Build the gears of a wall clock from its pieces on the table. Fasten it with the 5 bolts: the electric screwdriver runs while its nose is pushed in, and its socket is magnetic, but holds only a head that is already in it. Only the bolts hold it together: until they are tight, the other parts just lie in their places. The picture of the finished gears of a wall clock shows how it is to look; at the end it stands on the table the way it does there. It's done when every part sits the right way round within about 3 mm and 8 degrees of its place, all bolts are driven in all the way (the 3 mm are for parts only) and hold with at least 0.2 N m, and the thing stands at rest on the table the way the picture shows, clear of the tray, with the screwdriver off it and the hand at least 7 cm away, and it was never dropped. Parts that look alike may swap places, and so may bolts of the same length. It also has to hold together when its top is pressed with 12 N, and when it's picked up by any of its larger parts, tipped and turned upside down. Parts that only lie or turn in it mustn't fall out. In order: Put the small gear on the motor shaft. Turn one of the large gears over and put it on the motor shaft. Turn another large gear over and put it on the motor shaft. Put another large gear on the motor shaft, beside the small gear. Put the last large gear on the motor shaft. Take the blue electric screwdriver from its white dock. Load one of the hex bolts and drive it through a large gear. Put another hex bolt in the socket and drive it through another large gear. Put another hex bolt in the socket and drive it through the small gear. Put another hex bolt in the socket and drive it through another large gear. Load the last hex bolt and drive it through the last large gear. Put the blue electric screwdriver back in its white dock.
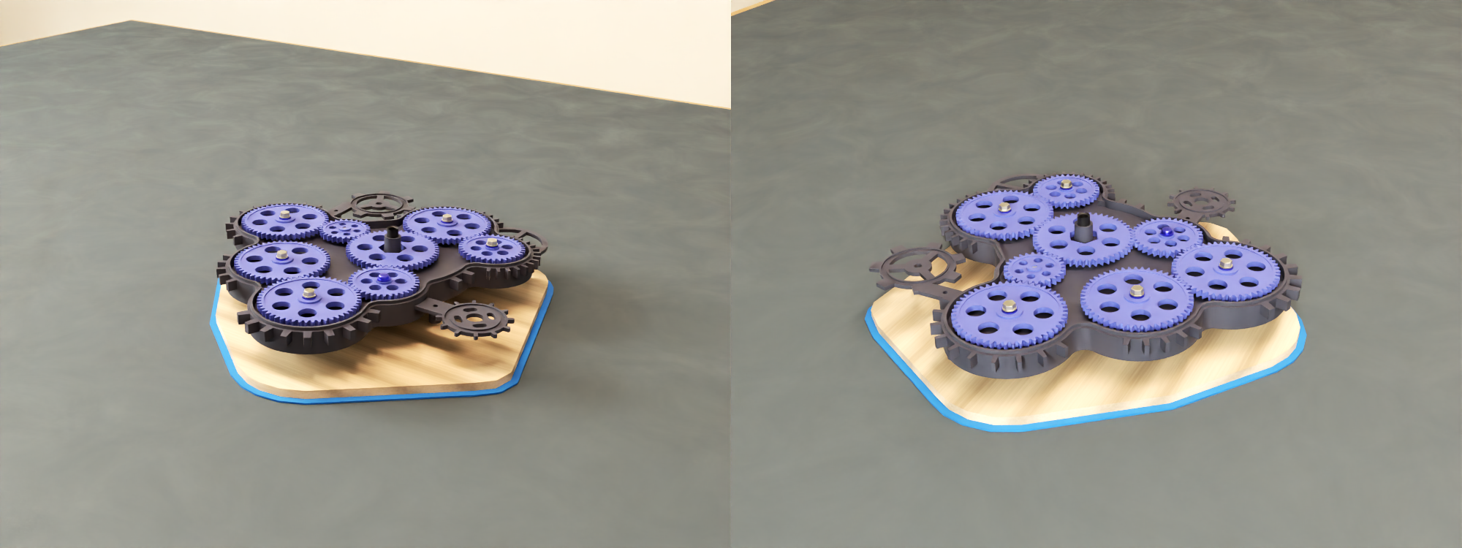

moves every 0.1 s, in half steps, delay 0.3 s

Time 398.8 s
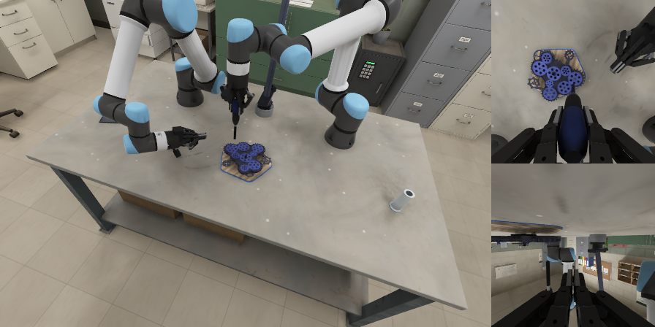C549 R460677444588518544455500589002 L489638441500600500409501541030

L427484503501484502500
L447492508501490502500
L467498510501494502500
L484502509
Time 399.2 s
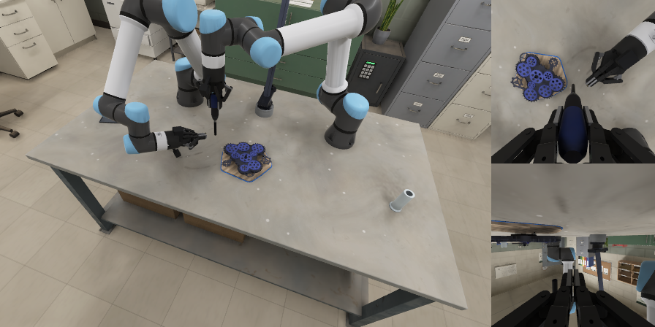C549 R460677444588518544455500589002 L470634441500600499404501527030

L495500504
L498498501
hold
hold
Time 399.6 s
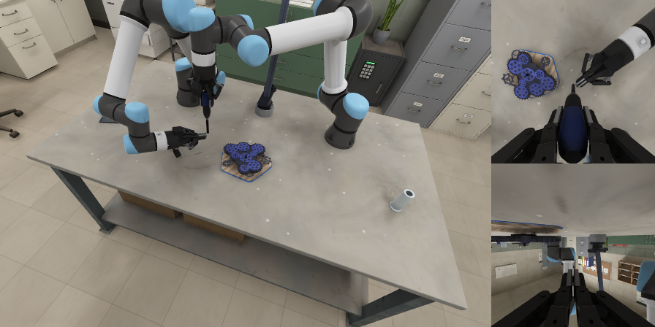C549 R460677444588518544455500589002 L466634443500600500403500525030

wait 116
L498500501
L497500503
L493502505
L491504508
L491508508
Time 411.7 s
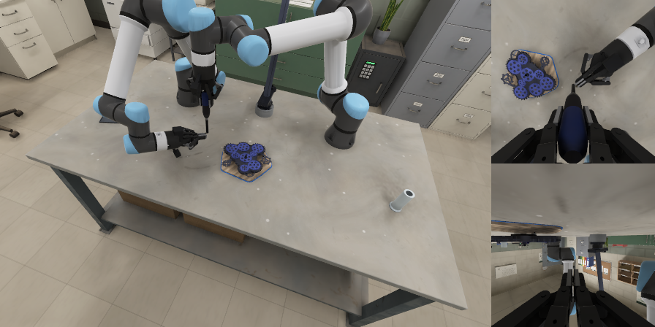C549 R460677444588518544455500589002 L465634443500600500403500525030

L493508505
L496506502
L498502501
L501502502
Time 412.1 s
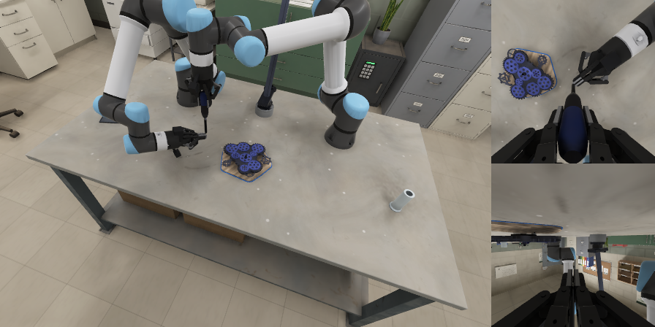C549 R460677444588518544455500589002 L464636445500600499403500525030

hold
L502500504
hold
L499500503500502500500
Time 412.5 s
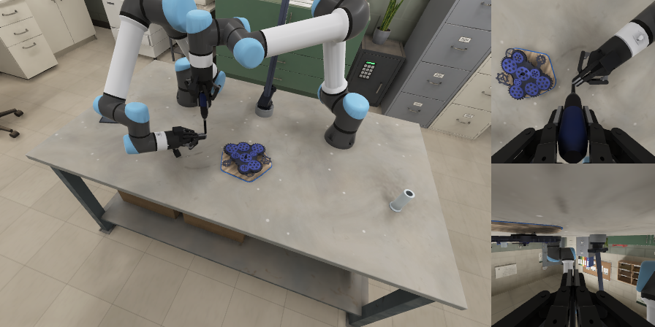C549 R460677444588518544455500589002 L463636445500600500403500525030

L498500501500508500500
L497500499500516500500
L499500498500522500500
L501500497500526500500
